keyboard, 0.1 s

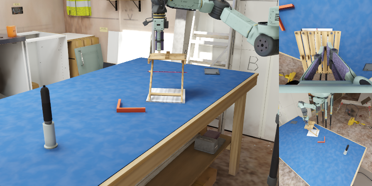R 100 284 1605, 0 100 -1, 15 1 99, 6. Base. Camera 529, 0 32 95, 100 1 0

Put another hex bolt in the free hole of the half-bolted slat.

> d1 f4 w1 x6
